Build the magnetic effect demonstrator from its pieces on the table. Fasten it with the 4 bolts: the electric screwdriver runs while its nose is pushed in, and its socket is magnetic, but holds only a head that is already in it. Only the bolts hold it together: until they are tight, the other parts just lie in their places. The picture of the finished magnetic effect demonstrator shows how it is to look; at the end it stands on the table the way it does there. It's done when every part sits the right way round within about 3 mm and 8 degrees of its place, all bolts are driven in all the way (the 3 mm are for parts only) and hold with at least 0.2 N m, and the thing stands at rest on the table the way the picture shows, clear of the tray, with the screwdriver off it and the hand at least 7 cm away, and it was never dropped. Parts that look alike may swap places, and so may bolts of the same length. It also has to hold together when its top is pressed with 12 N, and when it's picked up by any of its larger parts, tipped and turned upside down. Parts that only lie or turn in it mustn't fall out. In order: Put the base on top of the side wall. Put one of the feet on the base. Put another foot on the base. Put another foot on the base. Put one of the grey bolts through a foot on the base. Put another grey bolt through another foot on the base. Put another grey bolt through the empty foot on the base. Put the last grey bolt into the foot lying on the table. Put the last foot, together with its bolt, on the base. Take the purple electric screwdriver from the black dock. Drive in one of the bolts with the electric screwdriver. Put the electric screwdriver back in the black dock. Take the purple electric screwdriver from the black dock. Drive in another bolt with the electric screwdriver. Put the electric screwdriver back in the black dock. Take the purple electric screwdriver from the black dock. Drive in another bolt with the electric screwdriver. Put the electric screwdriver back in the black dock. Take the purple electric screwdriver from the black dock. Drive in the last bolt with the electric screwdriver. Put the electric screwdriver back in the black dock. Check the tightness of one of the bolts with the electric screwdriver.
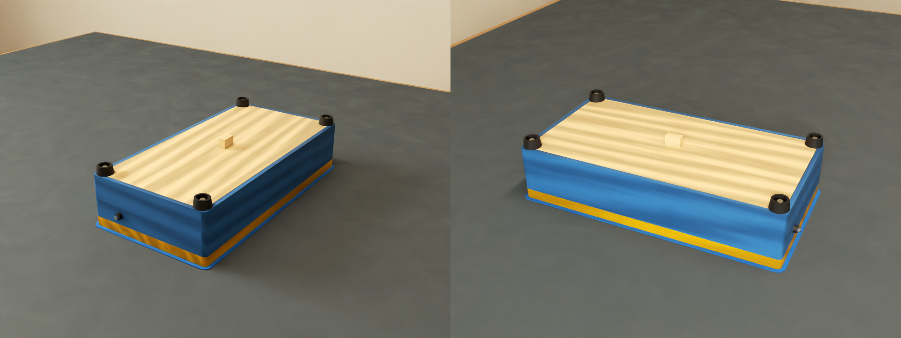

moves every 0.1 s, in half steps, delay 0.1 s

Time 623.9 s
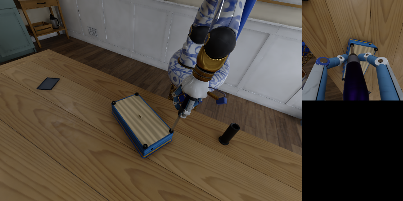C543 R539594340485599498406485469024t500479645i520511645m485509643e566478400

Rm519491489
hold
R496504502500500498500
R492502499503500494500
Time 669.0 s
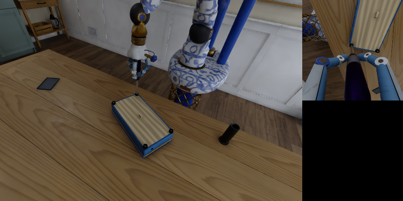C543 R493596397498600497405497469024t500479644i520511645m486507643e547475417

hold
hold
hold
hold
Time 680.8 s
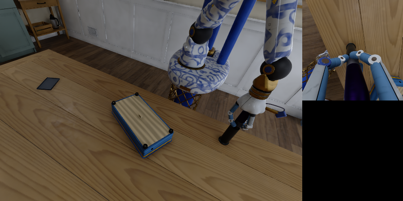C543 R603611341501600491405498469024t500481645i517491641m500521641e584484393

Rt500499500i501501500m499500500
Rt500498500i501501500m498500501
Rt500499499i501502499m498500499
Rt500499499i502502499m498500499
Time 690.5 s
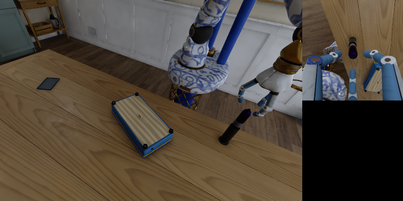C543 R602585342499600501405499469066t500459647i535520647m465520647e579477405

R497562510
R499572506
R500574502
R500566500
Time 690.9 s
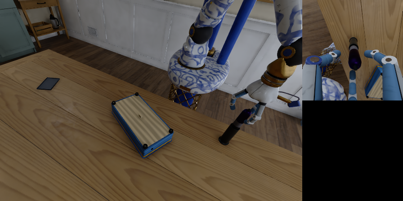C543 R602600343499600501405499469068t500458647i536521647m464521647e582481397

R498554502
R498540502
R500526500
R502518500
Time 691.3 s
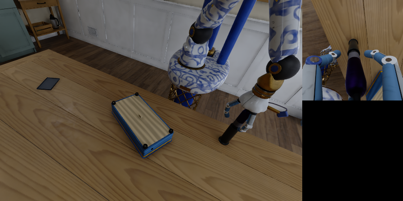C543 R602609343499600501405499469068t500458647i536521647m464521647e584484392

R502514498
R500514498
R500512500
R500508500
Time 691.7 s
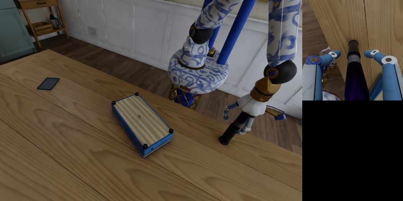C543 R602612343499600501405499469068t500458647i536521647m464521647e584486390

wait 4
Rt500503500i498499500m503499500
Rt500505500i496497500m505498500
Rt500505500
Ri497498499m503498499
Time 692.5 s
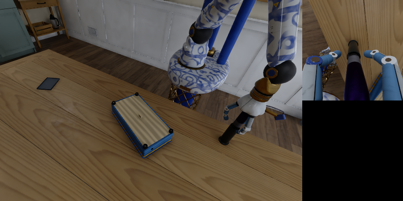C543 R602612343499600500405499469062t500461647i534519647m466520647e584486391

Rt500506499i492496498m508495498
Rt500510498i488493497m512493497
Rt500507498i492495498m508495498
Rt500509498i490494498m509494498
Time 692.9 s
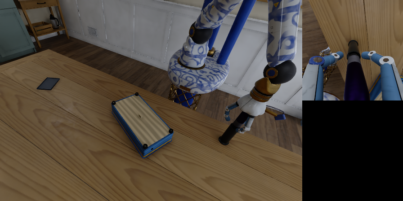C543 R602612343499600500405499469043t500469645i525514645m475515645e584486391

Rt500504499i495497499m504497499
R500508502t500505499i493496498m506496498
Rt500504500i493496498m505498499
Rt500506499i491495497m506497498
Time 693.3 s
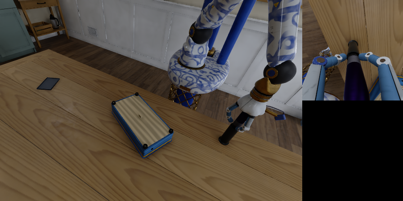C543 R602612343499600500405499469032t500475644i522513644m482510643e584486391

Ri490495497
Rt500502500i493496498m501499500
hold
Rt500503499i490494497m504498499
Rt500504499m505498499
Rt500505498i488493496m506497498
Rt500505499
hold
hold
hold
hold
hold
hold
hold
Rm506498498
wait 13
R500506504t500509496i482490492m511495495
R500502504t500516492i474485485m520490489
R500496504t500517491i472484483m521489487
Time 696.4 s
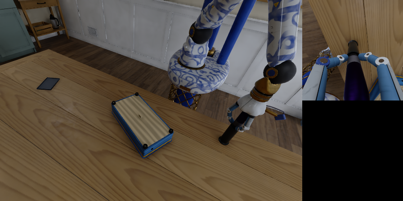C543 R602612343499600500405499469026t500480645i521512645m485509643e584485391

R500488504t500517491
R500472504m520490487
R502446504m521491487
R502424502
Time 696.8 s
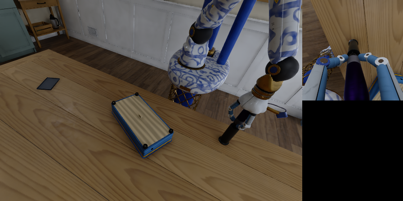C543 R602606343499600500405499469025t500480645i520512645m485507643e583483394

R502410502
R500408500m522492487
R500418500
R496436500i474483483
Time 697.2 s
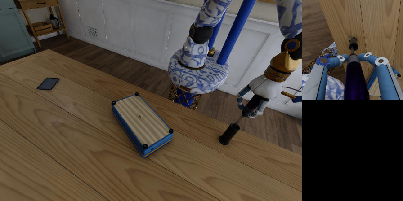C543 R602587344499600500405499469025t500480644i520512645m485508643e580477405

R490460501m522492487
R473478505
R448488513
R426494518
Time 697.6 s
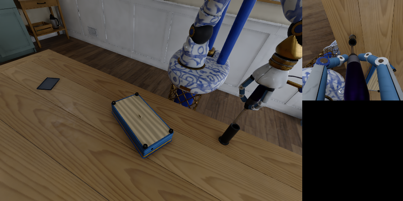C543 R596582345499600501405500469025t500480644i520512645m485508643e577474410

R409498523m522493487
R399500524
R397500524
R397498522
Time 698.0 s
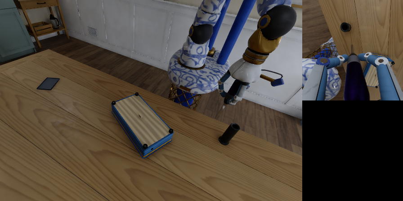C543 R576582350500600500405500469025t500480644i520512645m485508643e571472416

R399498524
R397498526
R397498526
R397500524
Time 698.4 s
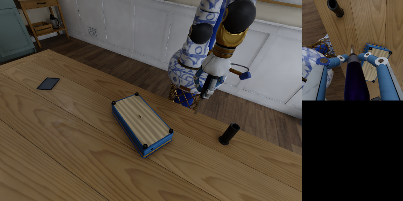C543 R554581355500600500405500469025t500480644i521512645m485508643e567471420

R397500524
R397500526
R399500526
R399500526
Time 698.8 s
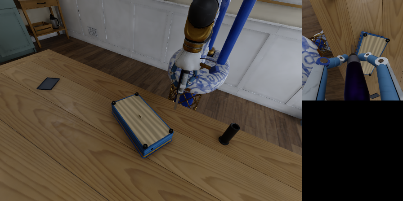C543 R533582361500600500405500469025t500480644i521512645m485508643e562471420

R399500526m522493487
R399498526
R399498524i473483483
R397498524
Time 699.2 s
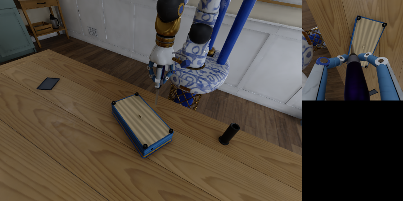C543 R511582367500600501405500469025t500480644i521512645m485508643e556473416

R397500524
R397500526
R397500526
R401500526
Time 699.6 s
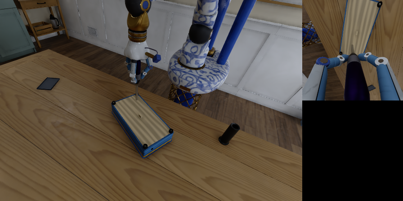C543 R489582372500600501405501469025t500480644i521512645m486508643e547477410

R405502524
R417506522i473483482
R432510517m522493487e462524480
R448510513
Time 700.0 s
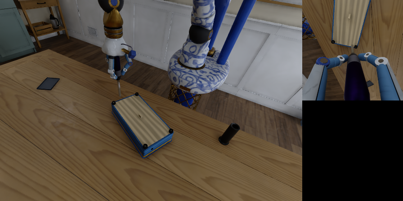C543 R471584377500600501405501469025t500480644i521512645m486508643e536483406

R465510508
R479510504
R492504501
Rt500516492
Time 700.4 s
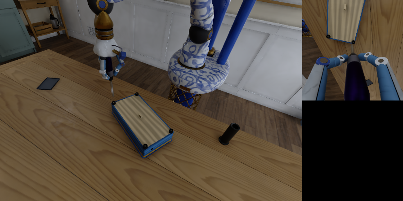C543 R466586378500600501405500469025t500480644i521512645m486509643e533485404

hold
R500498500
hold
hold
hold
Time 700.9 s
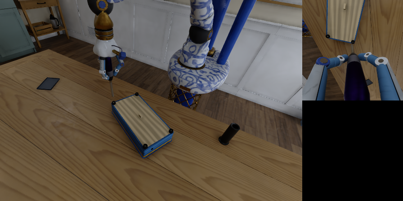C543 R466586378500600501405500469025t500480644i521512645m486509643e533485404

hold
hold
hold
hold
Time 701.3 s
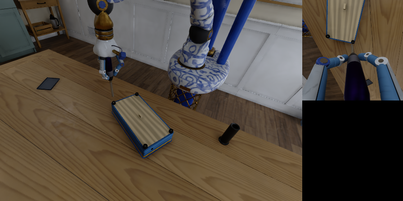C543 R466586378500600501405500469025t500480644i521511645m486509643e533485404

hold
Ri472484482
hold
hold
hold
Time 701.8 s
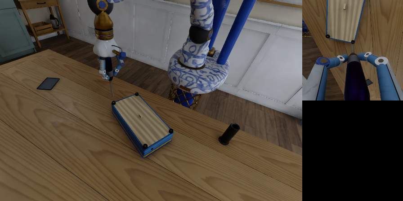C543 R466586378500600501405500469025t500480644i521511645m487509643e533485404

Rm520491487
hold
R500500500
R502510500i472484482
R504522498498500502500
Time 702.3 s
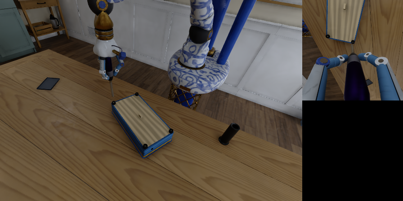C543 R466586378500600501405500469024t500480644i521512645m486508643e533485404

R504528498496500504500
R504526498
R504520500498500502500
R502514500t501516492m521493487
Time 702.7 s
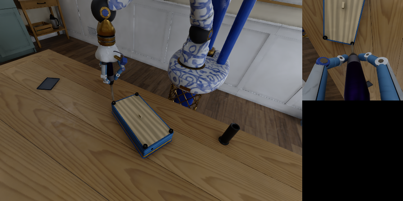C543 R466592378498600499405498469024t500480644i521512645m486508643e532486404

R500510500t501516492i472483481
R498508500t501516492
R498508500t501516492
R500508500t501516492
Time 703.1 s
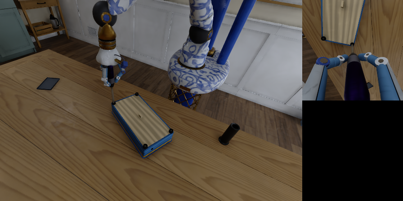C543 R466594378498600498405497469024t500480644i521512645m486508643e531487403

R500508500t501516492
Rt501516492
Rt501516492m520492488
Rt501516492i472484482
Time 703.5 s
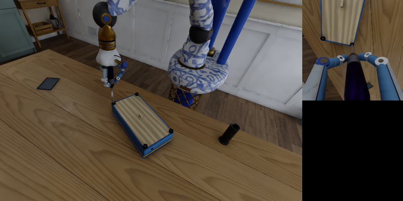C543 R466595378498600498405497469024t500480644i521512645m486509643e531487403

Rt501516492
Rt501516492
R500508500t501516492i472483481
R500514500t501516492
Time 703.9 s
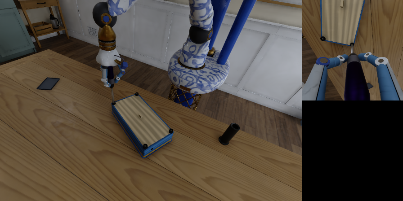C543 R466595378498600498405497469024t500480644i521512645m486508643e531487403

R500516500t501516492
R500516498t501516492
R500516500t501516492i472485482
R500518500500500500500t501516492i469490482m516488489
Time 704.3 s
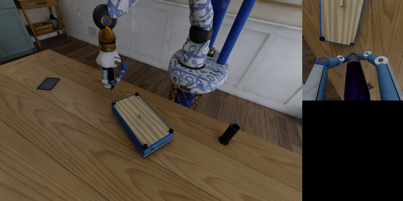C543 R466597378498600498405497469025t500480645i524504645m491514642e530487403

R500520500t500517491i469496486m512481489
Rt500519491i471504489m508476490
R496522504t500521490m504474492
R495522506t500521490i481511495m501475493
